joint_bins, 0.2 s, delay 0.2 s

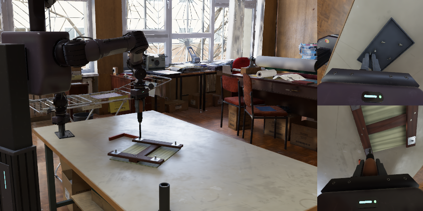R joints 100 22 -121 73 -66 17 52, 576 -157 212, 0 0 -100, -100 0 0, 34. L joints 59 58 -96 83 -55 -12 29, 429 350 18, 0 0 -100, 99 12 0, 7. Torso joints 819. Base. Camera -931 -1360 651, 80 57 -21, 58 -82 0

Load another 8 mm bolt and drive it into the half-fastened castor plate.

128 128 128 128 128 128 128 2 128 128 128 128 128 128 128 20 128 128 128 128
